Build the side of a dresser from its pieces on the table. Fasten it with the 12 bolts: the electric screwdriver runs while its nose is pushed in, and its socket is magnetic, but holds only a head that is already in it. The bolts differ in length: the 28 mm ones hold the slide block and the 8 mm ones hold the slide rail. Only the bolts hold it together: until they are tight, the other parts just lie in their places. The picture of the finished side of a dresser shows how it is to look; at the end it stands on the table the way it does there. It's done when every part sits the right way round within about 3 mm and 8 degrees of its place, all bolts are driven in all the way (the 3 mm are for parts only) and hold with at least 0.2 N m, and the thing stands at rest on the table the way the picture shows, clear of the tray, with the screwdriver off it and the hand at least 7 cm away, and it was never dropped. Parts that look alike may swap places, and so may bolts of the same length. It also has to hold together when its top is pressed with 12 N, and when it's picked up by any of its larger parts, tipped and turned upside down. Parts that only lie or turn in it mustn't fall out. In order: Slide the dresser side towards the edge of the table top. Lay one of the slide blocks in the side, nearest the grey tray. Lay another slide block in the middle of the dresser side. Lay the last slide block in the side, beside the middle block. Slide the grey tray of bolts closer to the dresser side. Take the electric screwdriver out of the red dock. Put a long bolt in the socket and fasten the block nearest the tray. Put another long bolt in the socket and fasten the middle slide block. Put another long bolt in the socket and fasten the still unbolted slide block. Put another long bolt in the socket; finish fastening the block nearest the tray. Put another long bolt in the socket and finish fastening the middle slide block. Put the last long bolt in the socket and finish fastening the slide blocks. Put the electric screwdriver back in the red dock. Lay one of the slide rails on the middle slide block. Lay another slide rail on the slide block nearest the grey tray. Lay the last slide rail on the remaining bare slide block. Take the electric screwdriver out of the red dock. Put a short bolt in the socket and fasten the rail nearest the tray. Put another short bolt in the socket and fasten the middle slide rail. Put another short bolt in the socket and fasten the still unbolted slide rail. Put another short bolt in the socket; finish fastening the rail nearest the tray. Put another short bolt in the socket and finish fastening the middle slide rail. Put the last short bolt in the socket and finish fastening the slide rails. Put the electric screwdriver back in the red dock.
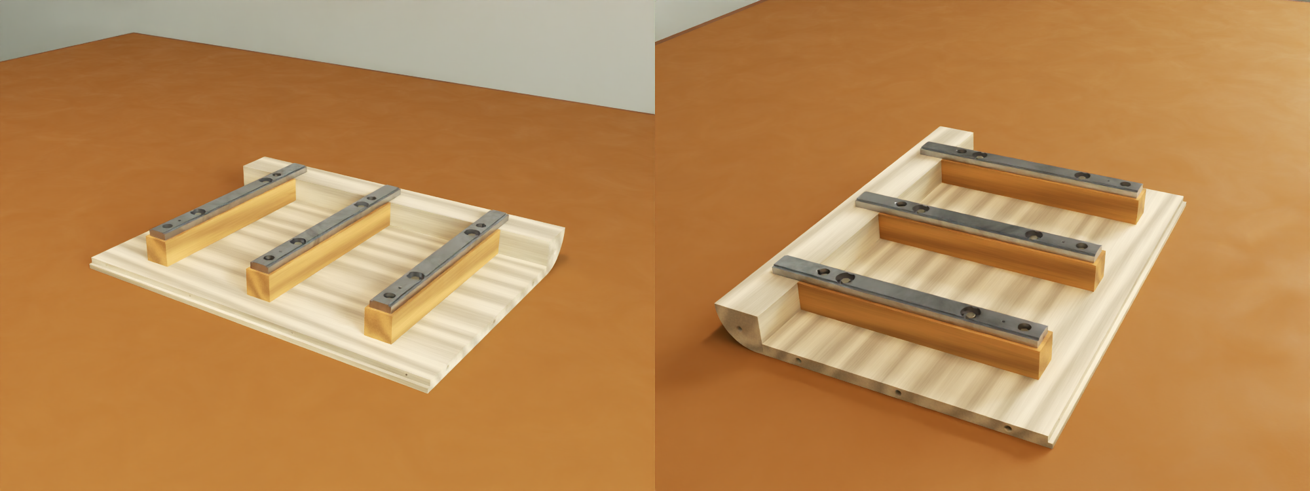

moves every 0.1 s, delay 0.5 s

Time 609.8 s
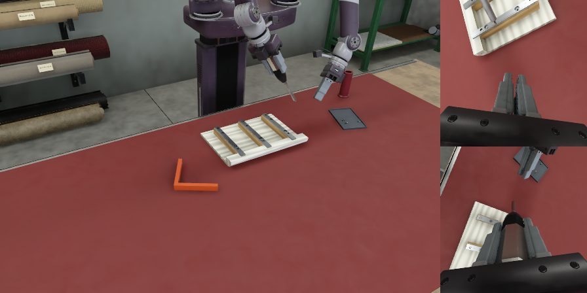C535 R550633548547587513582463456033e509524575 L595668566456583466517545588011e606557612

R479505474490480509500 L513506499490538484500
R480504474491479509500 L513506499490538485500
R480503475492480510500 L513505498491538486500
R480503477493481510500 L513506499492538487500
R482501479494482509500 L512506498492539488500
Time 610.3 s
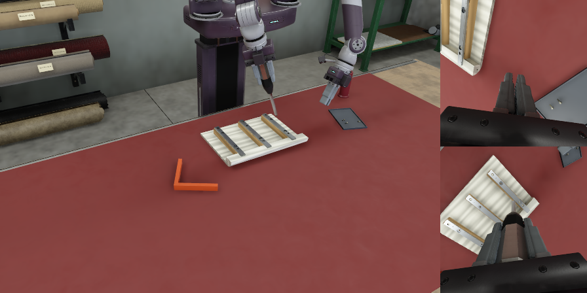C535 R539636534528596508596472495033e508527572 L602672565462589474579545541007e606561611

R485500481496484508500 L512506499493539489500
R488501486497487506500 L513506498493539489500
R492501490497491504500 L513506498494540490500
R495500494498494503500 L513505498495540491500
R498499498 L512505499495537492500
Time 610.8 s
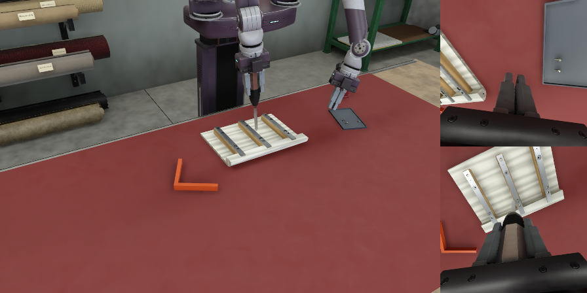C535 R528638521509600502594491533033e508531567 L609676564470594484591524467007e607566610

L509504499496532494500
L506503500497524496500
L504501500498514497500
L502499500499506498500
hold
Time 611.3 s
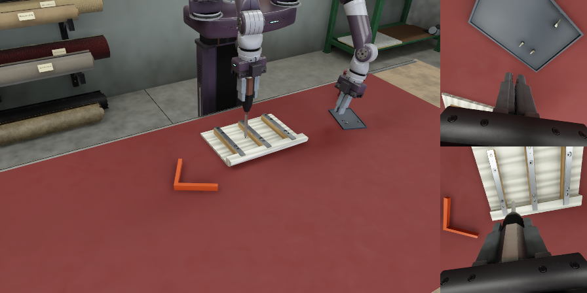C535 R524639516501600499588499547033e508534565 L616679562477597493546504412007e607572607

hold
hold
hold
hold
hold
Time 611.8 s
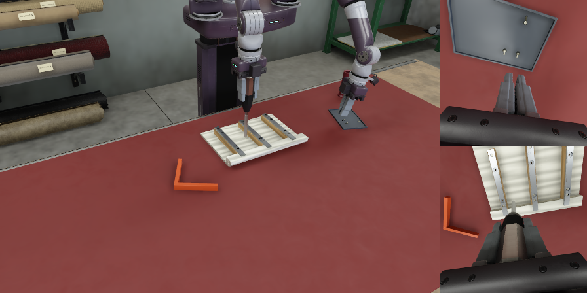C535 R524639516501600499588499547033e508534565 L618680561480598495523500403007e607574607

hold
R497499500
R489502496
R481505492500500501500
R481507492
R487507494
R493508498
R498507501
R500503501
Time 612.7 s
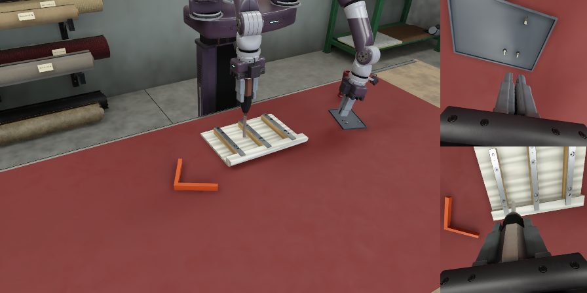C535 R521641515501600499588499547033e506536563 L618680561480598495523500403007e607574607

hold
hold
hold
hold
R500498502
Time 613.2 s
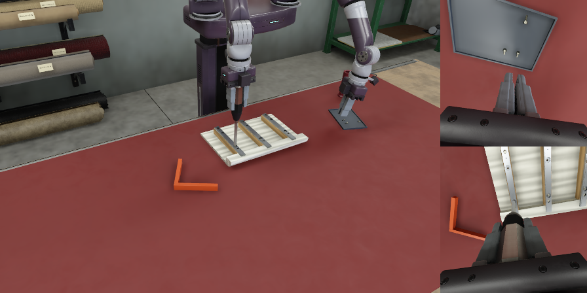C535 R516646512500600500588500547033e505539561 L618680561480598495523500403007e607574607

R501499502
hold
R500500502
hold
R500500501
hold
R500499501
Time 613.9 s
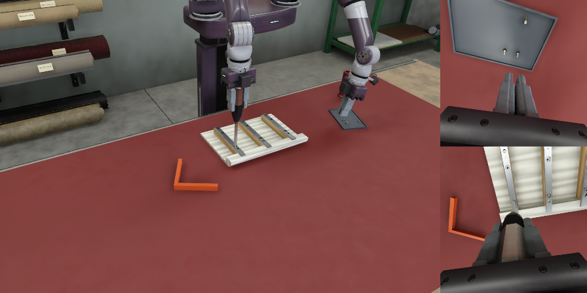C535 R516646512500600499588500547033e505539561 L618680561480598495523500403007e607574607

hold
hold
hold
hold
hold
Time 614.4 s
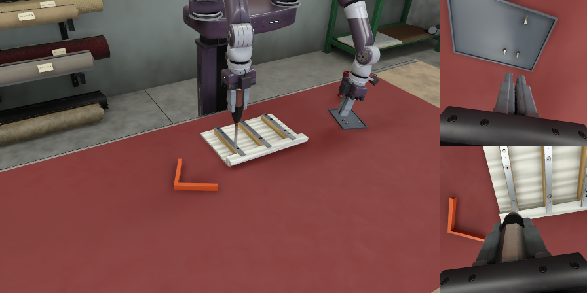C535 R516647512500600500588500547033e505540560 L618680561480598495523500403007e607574607

R500499502
R500502502
R500504502
R499505502
hold
R499503502
R499503502
R499504502
hold
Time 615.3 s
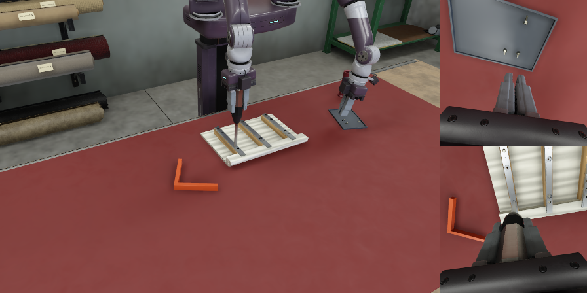C535 R516648512500600499588500547033e505540560 L618680562480598495523500403007e607574607

hold
R499504502
hold
R499504502
hold
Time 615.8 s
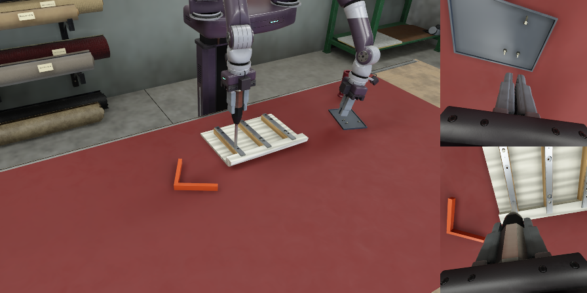C535 R516649512500600499588500547033e505541560 L618680561480598495523500403007e607574607

R499504502
hold
R499505502
hold
hold
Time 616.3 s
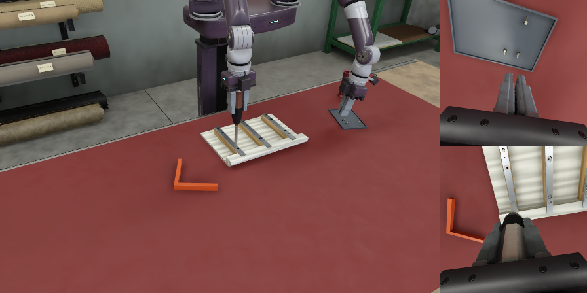C535 R516649512500600499588500547033e505541560 L618680561480598495523500403007e607574607

R499504502
hold
R499504502
hold
R499505502
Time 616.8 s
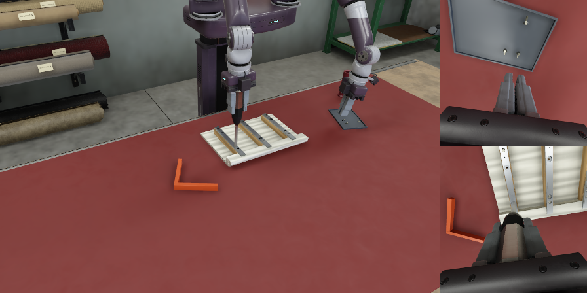C535 R516649512500600499588500547033e505541560 L618680562480598495523500403007e607574607

hold
hold
hold
hold
hold
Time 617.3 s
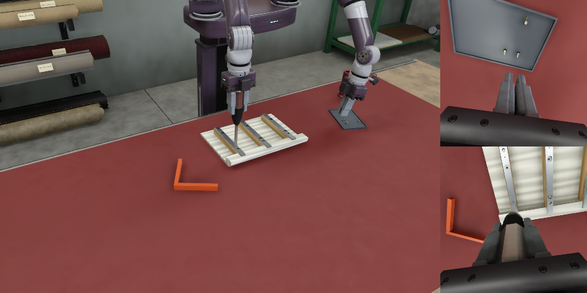C535 R516649512500600499588500547033e505541559 L618680561480598495523500403007e607574607

hold
R499505502
hold
hold
hold
